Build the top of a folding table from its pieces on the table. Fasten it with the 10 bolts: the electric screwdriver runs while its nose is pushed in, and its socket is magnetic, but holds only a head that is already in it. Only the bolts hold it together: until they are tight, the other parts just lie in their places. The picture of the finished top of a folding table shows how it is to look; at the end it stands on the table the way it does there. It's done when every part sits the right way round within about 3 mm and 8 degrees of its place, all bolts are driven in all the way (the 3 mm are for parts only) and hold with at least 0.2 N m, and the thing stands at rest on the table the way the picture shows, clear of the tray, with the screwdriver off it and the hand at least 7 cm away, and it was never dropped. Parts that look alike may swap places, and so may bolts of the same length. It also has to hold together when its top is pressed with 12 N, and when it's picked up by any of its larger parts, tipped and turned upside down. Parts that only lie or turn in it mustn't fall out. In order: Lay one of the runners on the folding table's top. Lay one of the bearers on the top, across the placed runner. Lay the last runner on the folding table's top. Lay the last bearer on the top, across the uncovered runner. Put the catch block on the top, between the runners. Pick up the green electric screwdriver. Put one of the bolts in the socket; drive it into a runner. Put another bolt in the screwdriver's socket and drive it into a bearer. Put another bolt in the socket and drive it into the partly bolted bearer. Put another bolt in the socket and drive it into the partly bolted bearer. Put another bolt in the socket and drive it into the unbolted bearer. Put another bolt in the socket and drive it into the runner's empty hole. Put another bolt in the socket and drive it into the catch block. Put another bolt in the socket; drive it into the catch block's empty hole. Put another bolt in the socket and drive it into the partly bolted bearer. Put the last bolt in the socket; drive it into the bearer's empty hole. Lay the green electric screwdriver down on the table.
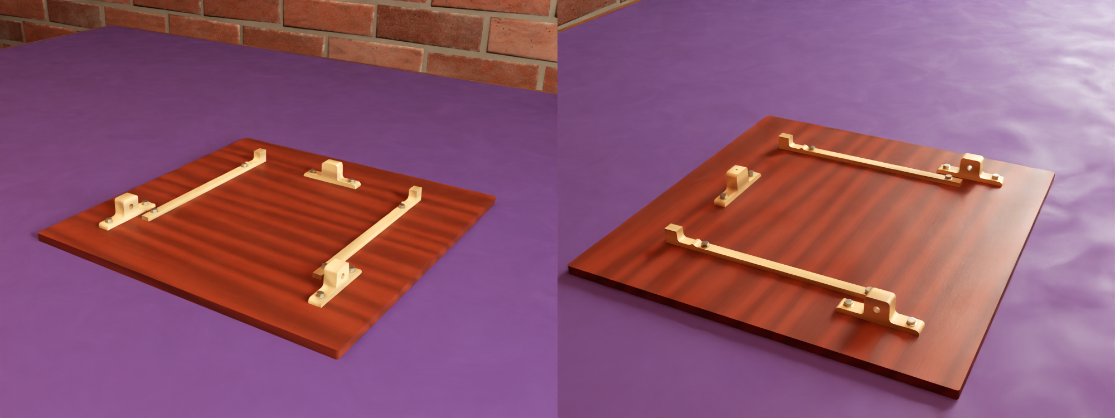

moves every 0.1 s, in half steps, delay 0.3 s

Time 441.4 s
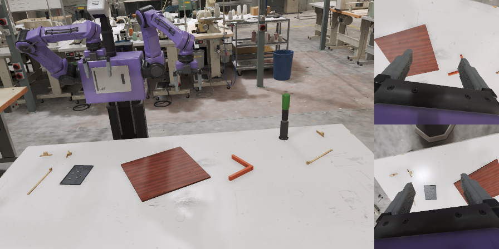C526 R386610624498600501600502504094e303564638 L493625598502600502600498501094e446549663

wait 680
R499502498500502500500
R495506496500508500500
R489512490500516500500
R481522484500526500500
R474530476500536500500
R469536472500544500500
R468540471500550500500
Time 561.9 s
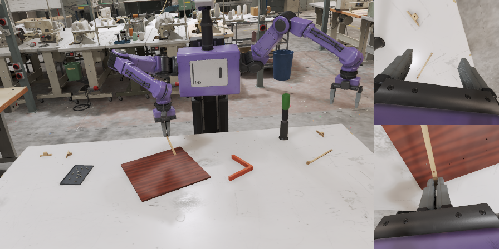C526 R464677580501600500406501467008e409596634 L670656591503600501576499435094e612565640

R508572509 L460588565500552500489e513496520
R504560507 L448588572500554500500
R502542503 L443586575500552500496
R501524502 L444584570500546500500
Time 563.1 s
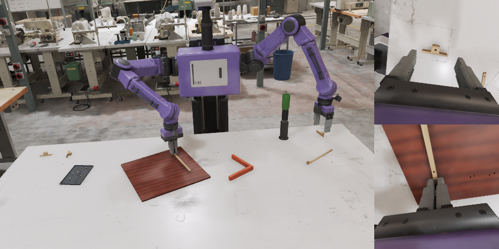C526 R468698583502600500411502454008e412604629 L657695613502600499521498402079e623570644

hold
hold
hold
hold
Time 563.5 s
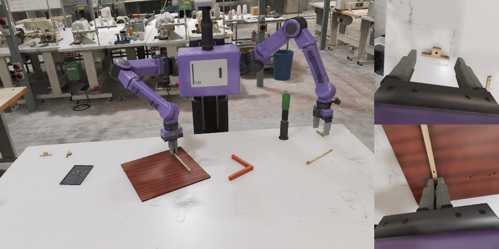C526 R467698583502600500411502454008e412604629 L657698613502600499521498402079e623571643

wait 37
R498502501 L499504503
R498506501500498500500 L499514503
R499510503 L500522504
R499510503 L500526504
R501508502 L501522502
hold
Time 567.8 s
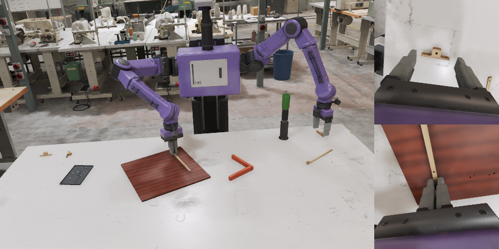C526 R467699583502600500411502454008e412605629 L656699613502600499521499402079e624572643

L500506500499500498500
hold
hold
hold
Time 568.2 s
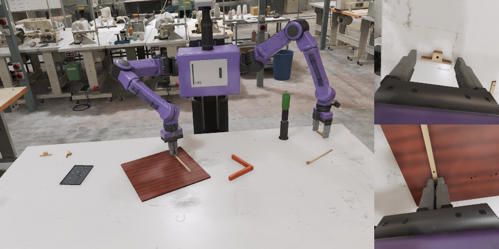C526 R467700583502600499412501453008e412605629 L657702614502600499521499402079e625574642

L500500500500500500460
L500500500500500500460
L500500500500500500460
L500500500500500500490
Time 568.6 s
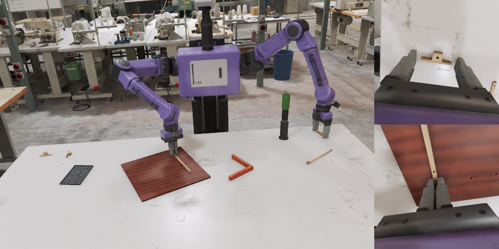C526 R467700583502600499412501453008e412605629 L657702614503600499521498402079e625574642

L500494500500500500490
L500486500500500500490
L500472500
L501458502
L500446500
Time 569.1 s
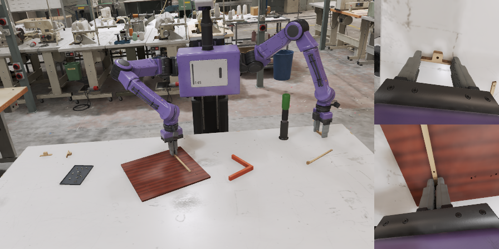C526 R467700583502600499412501453008e412605629 L657701614503600499521498402061e625573642

L500440500
L500442500
L500450500
L501464502
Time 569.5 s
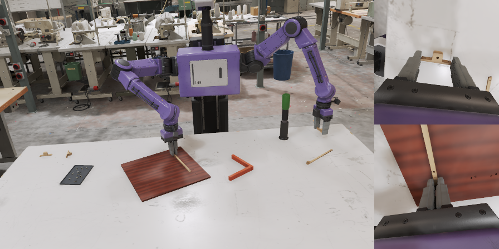C526 R467700583502600499412501453008e412605629 L657694614503600498521498402061e622569646

L500480500
hold
hold
hold
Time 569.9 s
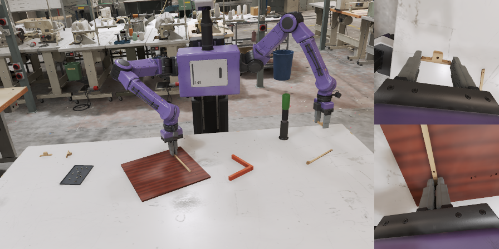C526 R467700583502600499412501453008e412605629 L657688614503600498521498402061e619565648

hold
hold
hold
hold
hold
hold
hold
hold
hold
hold
R500502500
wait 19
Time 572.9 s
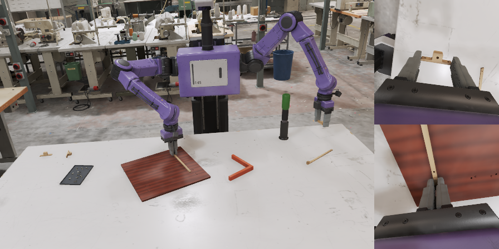C526 R467700583502600499412501453008e412605629 L657687614503600499521498402061e619565648

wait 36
R500502500501500502515
hold
hold
R500500500500500500500
R498492501 L493498497501498502500
R498476501 L483496492504492502500e484498482
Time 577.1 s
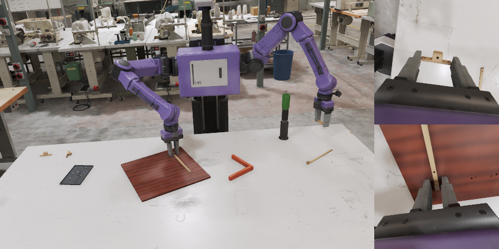C526 R467700583501600500412501453023e412605629 L657687614503600499521498402061e619565648

R500454500 L467492481507484503500
R502426499499502498500 L447484467512474504500
R517412497497506495500 L430478456518466506500
R543410494490514487500 L415474447521460508500
R566420489484522482500 L407476445521456508500
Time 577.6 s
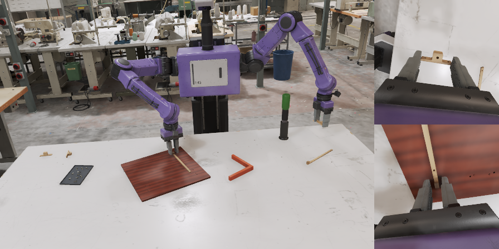C526 R467696583502600499411501453023e411603630 L654687612502600501526500403061e616564645

R585436485481528477500 L403478442522454510500
R592448481479532473500 L403478442524452509500
R595456483478534472500 L402474441524452509500
R595460483476534473500 L401472439524452509500e446518458
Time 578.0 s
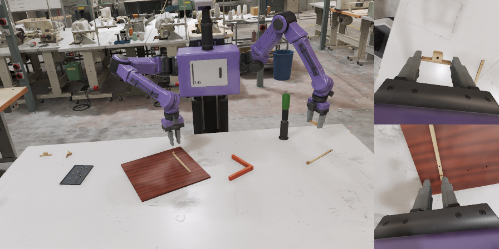C526 R474683582508599493408504460023e410599633 L641683604497599511546511412061e605564636

R595462483476534473500 L401472439522454510500
R595462483476534473500 L401472439522454510500
R598462484478534472500 L401470439522454510500
R597460482477534470504 L402468436522452510500
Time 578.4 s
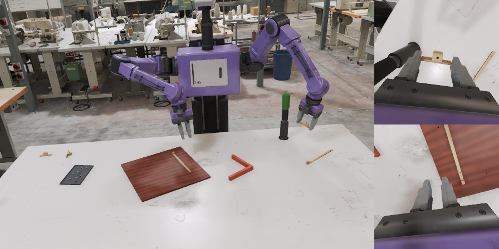C526 R491676579520595477404515478023e412598631 L624678594488597523568525431061e596567630

R597458482477534470500 L402468434522452510500
R595456483475534471500 L404468433524452509500
R594454481475534471500 L404468433524452509500e483530473
R593452482476534473500 L405468434524452509500
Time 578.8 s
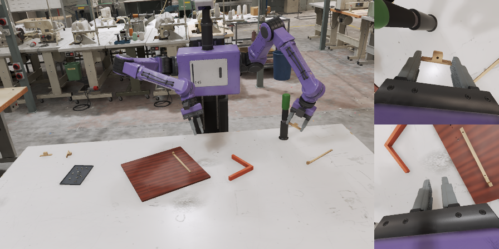C526 R506670576528588461404528493027e417598627 L609674585477592530581535454061e592570626

R590454482476534473500 L402468434522452510500
R590454482475534471503 L401470432522452510500
R588454483475534471500 L401472432522452510500
R591452484475534471500 L403472431522452510500
